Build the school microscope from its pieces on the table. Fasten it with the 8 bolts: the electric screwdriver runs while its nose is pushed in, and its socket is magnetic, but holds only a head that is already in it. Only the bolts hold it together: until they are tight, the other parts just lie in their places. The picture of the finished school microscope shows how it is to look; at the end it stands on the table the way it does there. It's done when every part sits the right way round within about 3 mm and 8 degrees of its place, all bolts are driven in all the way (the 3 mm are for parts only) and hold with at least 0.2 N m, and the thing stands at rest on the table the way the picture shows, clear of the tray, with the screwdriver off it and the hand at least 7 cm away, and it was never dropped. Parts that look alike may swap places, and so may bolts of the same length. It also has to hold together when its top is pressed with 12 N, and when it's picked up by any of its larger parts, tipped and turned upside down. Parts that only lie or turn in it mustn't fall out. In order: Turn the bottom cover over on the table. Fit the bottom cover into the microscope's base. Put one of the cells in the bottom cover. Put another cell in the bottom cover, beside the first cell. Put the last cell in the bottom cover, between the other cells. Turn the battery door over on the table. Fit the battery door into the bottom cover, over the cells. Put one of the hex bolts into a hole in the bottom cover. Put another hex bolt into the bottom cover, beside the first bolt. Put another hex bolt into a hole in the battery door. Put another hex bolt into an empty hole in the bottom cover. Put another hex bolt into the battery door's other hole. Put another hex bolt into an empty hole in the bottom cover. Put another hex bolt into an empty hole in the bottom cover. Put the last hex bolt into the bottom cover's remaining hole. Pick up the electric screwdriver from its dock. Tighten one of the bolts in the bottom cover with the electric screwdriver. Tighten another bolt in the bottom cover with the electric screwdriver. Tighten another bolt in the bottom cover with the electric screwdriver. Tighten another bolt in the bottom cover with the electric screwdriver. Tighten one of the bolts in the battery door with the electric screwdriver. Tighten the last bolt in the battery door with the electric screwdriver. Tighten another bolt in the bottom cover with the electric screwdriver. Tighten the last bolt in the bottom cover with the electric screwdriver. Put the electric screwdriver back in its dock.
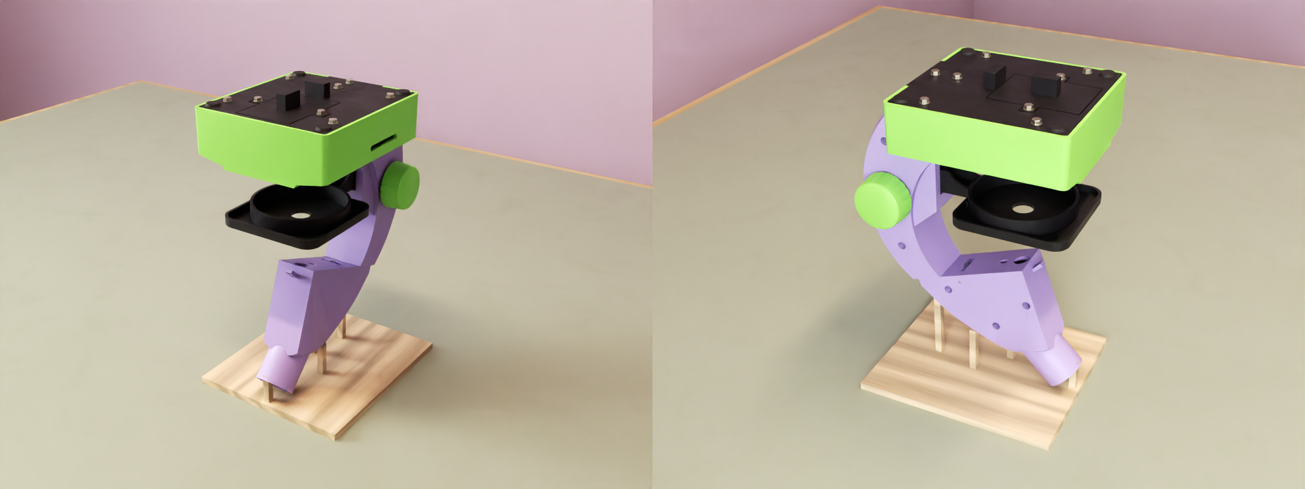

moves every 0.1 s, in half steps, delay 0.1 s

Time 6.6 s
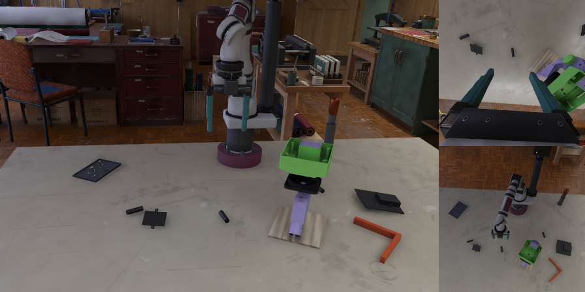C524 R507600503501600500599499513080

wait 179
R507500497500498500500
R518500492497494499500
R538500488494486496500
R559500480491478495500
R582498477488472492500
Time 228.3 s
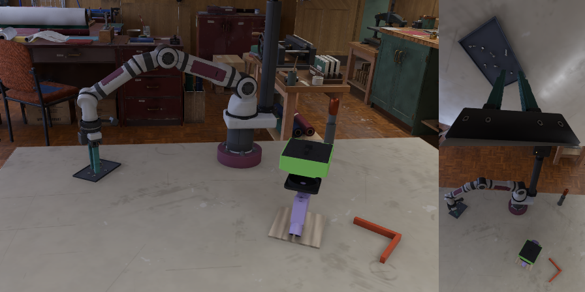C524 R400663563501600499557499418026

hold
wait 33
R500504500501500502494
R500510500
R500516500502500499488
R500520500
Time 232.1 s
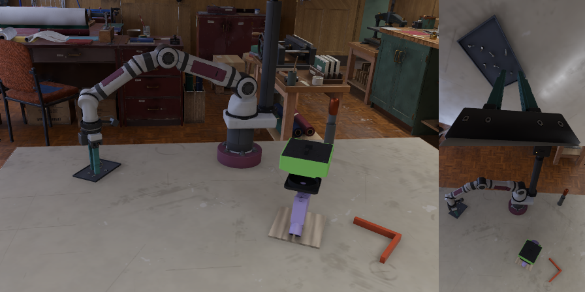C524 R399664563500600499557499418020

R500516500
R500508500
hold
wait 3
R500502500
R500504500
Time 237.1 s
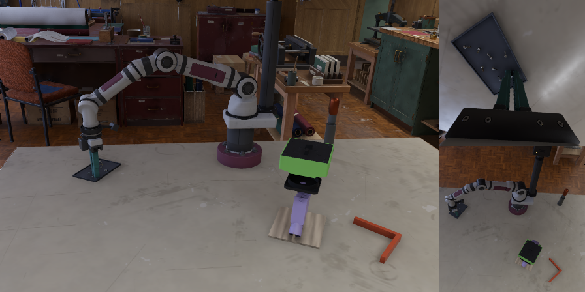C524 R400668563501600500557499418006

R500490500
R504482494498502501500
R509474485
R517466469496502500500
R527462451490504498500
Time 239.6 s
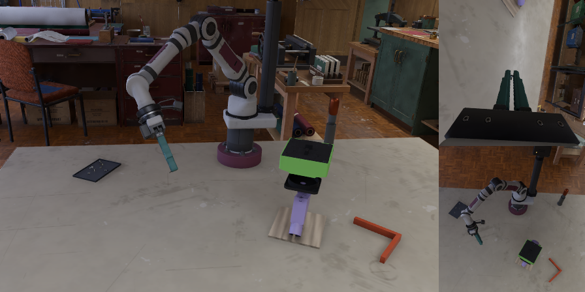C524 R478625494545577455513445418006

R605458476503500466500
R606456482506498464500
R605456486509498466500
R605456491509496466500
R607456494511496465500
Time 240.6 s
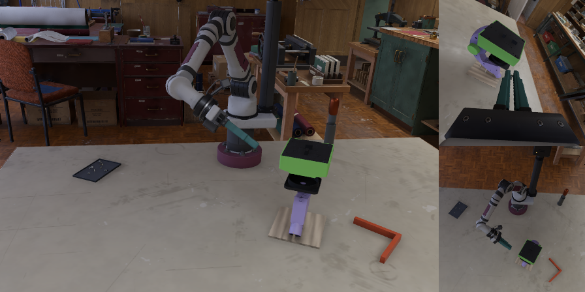C524 R532602490582548471489463408006

R603464527525488467500
R603472531528486468500
R598484533528486470500
R589496533528486475500
R571508528523488479500
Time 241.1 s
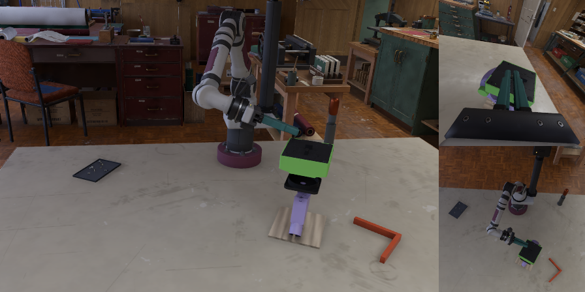C524 R558595498595530489492488401006

R551516521519492483500
R531516515511494491500
R513514505505496496500
hold
R500504500
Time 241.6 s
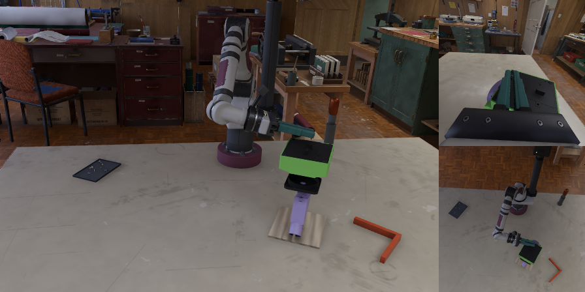C524 R567598502598521498498500400006

hold
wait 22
R499502498
R498504496501502502500
R498508495
R498510495
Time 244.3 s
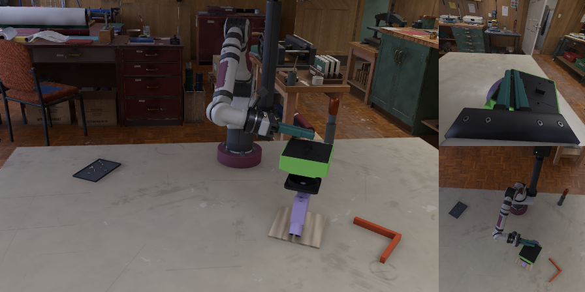C524 R567598502598521497497500400006

R498510496
R499510498
R500510500
R500510500
R500508500
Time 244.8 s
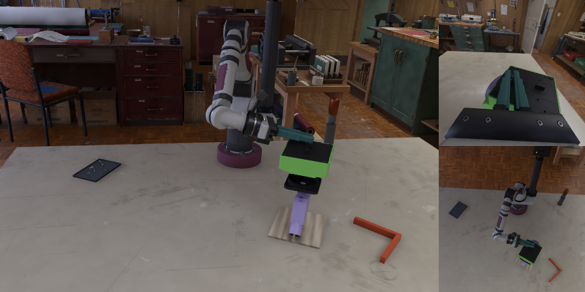C524 R567601501598522497497500400006

R500500500
hold
hold
hold
hold
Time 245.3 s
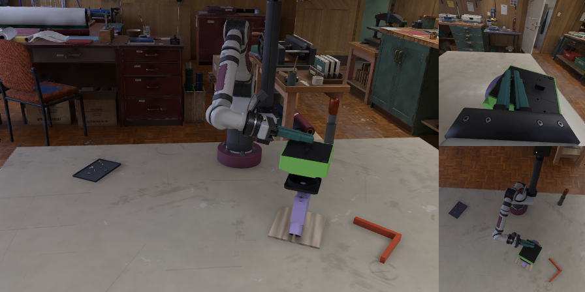C524 R567601501598522497497500400006

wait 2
R501500502
R500500504
R500502504
R498502501
hold
R497502499
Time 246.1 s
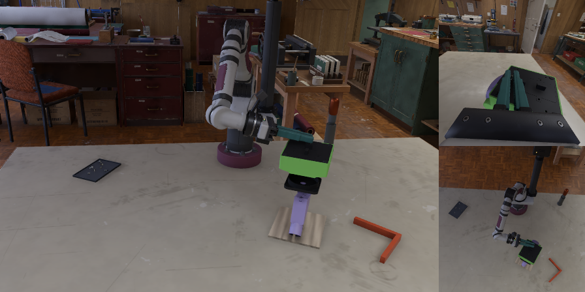C524 R567601501598522497497500400006

R499504498
R501502497
hold
hold
R502502499
R503502501
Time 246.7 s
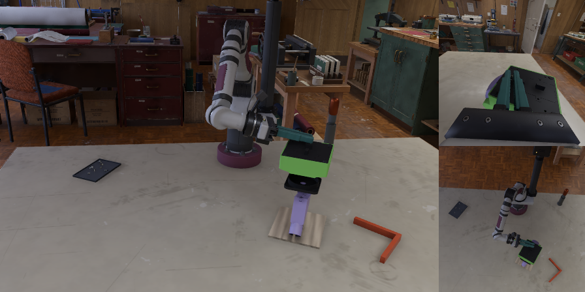C524 R567601501598522497497500400006

hold
R502502504
hold
R498502501
hold
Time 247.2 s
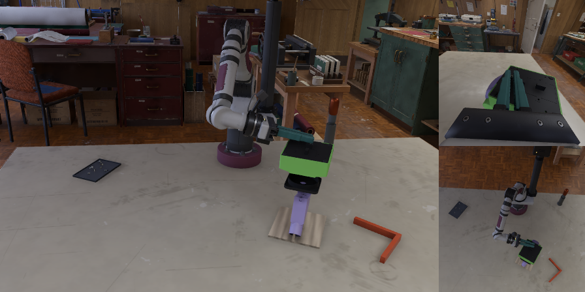C524 R567601501598522496496500400006

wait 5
R498502501
R496502500
R495502498
hold
R501500497
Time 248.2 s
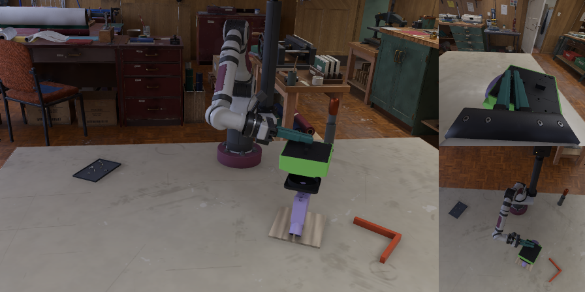C524 R566601501598522497497500400006

hold
R504502498
hold
R503500501
hold
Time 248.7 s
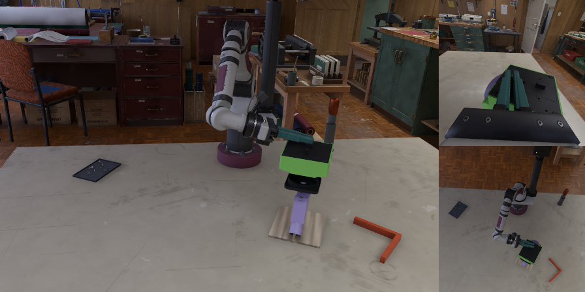C524 R567601501598522497497500400006

R501500502
R501500502
R501500502
R499502503
hold
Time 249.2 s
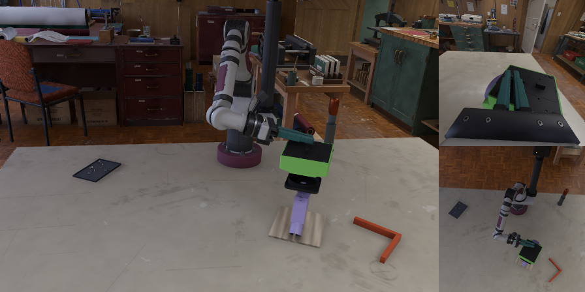C524 R567601501598522497497500400006

R496502502
hold
R497502499
R497504499
R497502497
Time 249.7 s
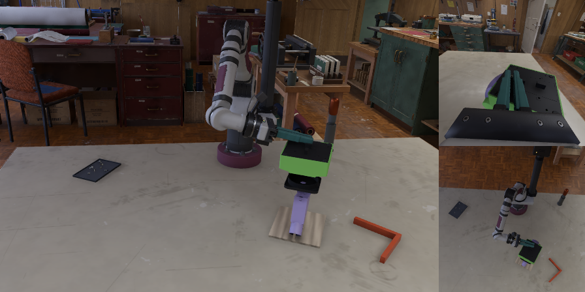C524 R567602502598522497497500400006

hold
R501502497
hold
hold
hold
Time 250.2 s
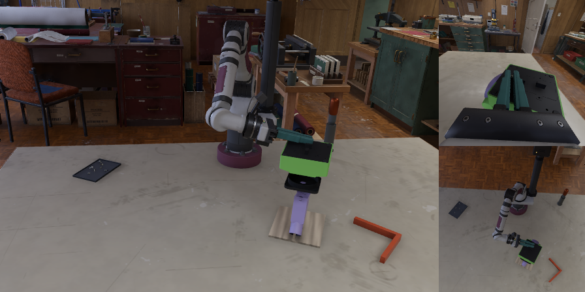C524 R567602502598521497497500400006

hold
hold
R499502498500502500515
R499502498500502500504
hold
hold
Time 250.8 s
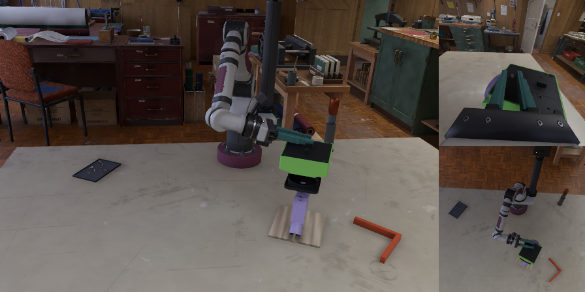C524 R567602501598521496496500400017

hold
hold
hold
hold
hold
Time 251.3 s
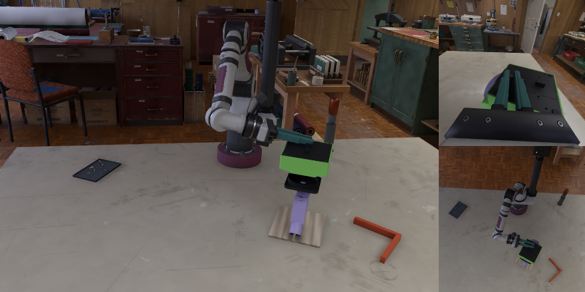C524 R567602501598521496496500400010

hold
hold
hold
hold
hold
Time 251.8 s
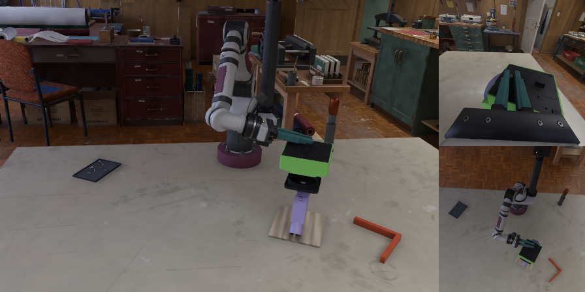C524 R567602501598521496496500400010

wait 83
R500498500
R500494500
R499486498
R497476497498500501500
R486472493495502504500
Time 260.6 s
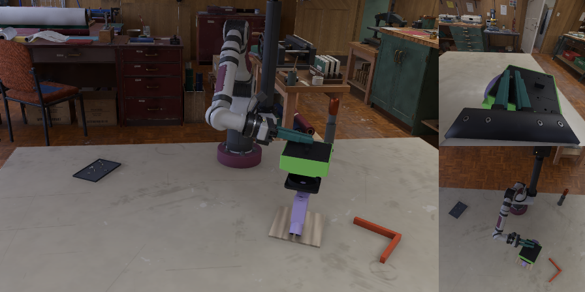C524 R567601501598522496496500400010

R470474487491506508500
R449480479482508514500
R429492472475510518500
R412506469471512524500
R403518468470514526500
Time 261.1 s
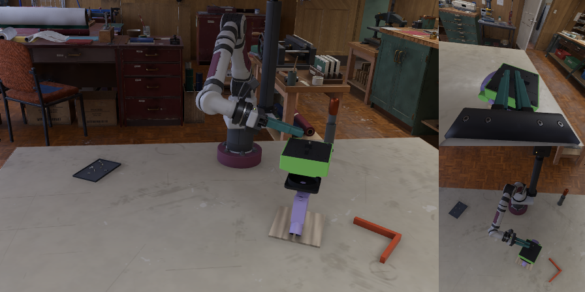C524 R557596497595530488492488401010

R398528471471514528505
R395534474474512529500
R394540479475510533500
R396542482477510532500
R395542490480508533500
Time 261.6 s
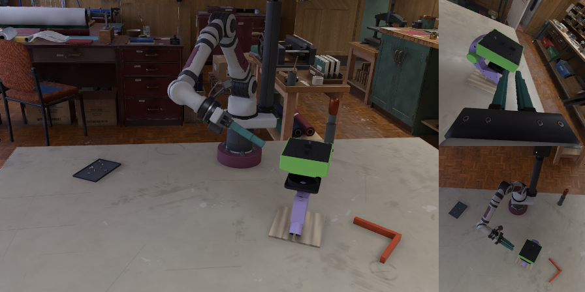C524 R531603490584546470488461409015

R393540495482506534500
R393540499484506533500
R393542506486506532500
R394540512489504533504
R394542516491502534500
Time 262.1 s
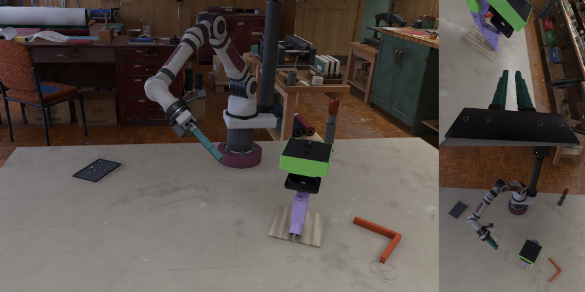C524 R503614488567560457496445417015

R394542523493502534500
R394540527495502533500
R396538531497500534500
R398540536499498533500
R400540540501498532500
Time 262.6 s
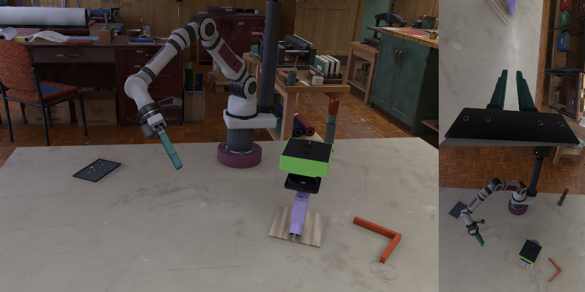C524 R476624494548574452512441420019

R402538545502498530500
R404538549504498529504
R406538555506496528500
R409538557508494527500
R411538561509494526500
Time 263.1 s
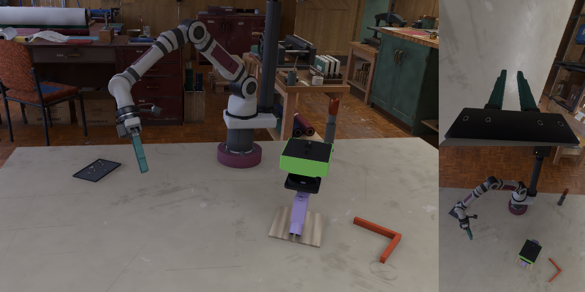C524 R451634506530584454529447420023

R413538565511494526500
R419538569512494523500
R420536572513494520500
R422536576515494520500
R426536581517494519504
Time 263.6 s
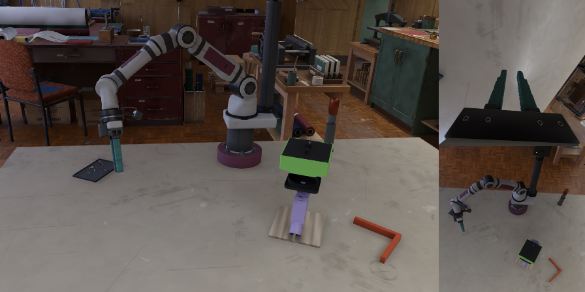C524 R428643522515592463543461419023

R430538583518492516500
R433536586517492514500
R438536587519492513500
R441534589518492512500
R444532592519490509500
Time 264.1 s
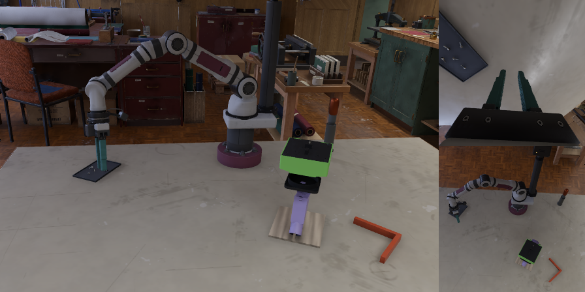C524 R410652544504597477552478418027

R451534596520490506500
R455536596520490506503
R460534592519492505500
R466528583516492502497
R475522568513494501500
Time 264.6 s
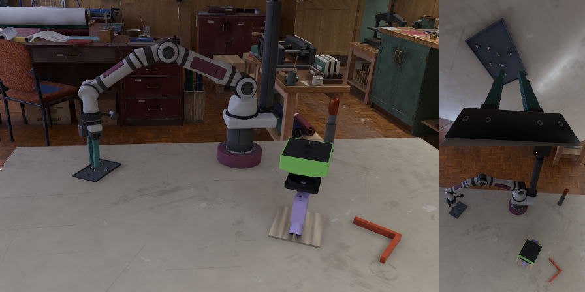C524 R397660568500600492560494420030

R483514547510496502500
R492510527507498501500
R497504512
hold
hold
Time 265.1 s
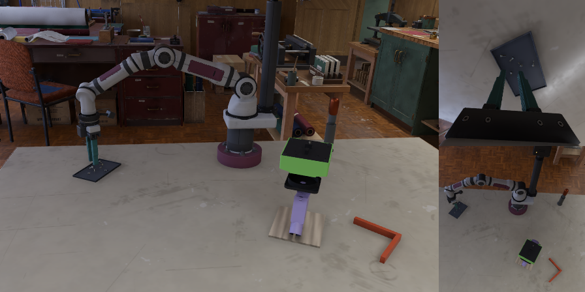C524 R393663579500600499562499422026

hold
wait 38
R500504500500500500493
R499510498
R499516498500498500487
R499520498
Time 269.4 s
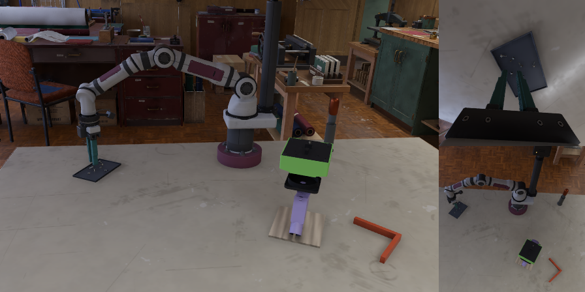C524 R393664579500600500562500422019

R500520500
R500514500
R500508500
hold
hold
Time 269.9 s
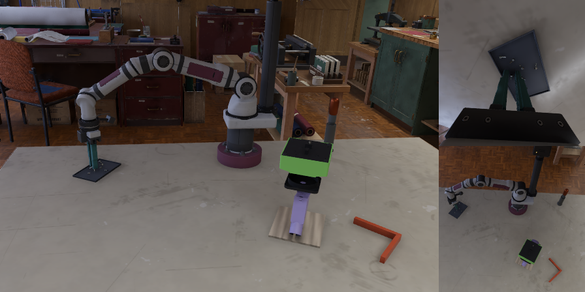C524 R393668579500600500563500422013

R502500499500500500487
hold
hold
hold
hold
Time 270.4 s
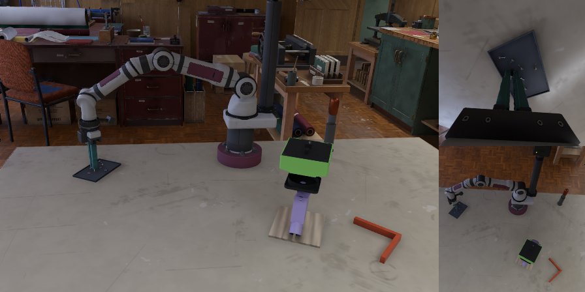C524 R394668578500600500563500422006

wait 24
R500496500
R499488498
R502478490500496500500
R506470480501490502500
R514466461504482505500
R522464445508474508500
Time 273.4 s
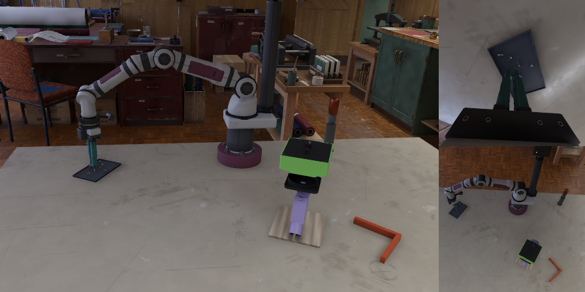C524 R394664576499600500566500424006

R529466428508464509500
R537468416509458511500
R544470411510456513500
R548470411510456513500
R552468414510454513500
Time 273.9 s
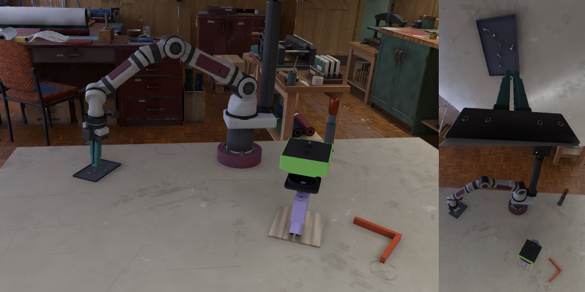C524 R401656558488599506585513449006

R554466415510454513500
R558466418512456512500
R561466421512456512500
R565468423510454513500
R568468426510454513500
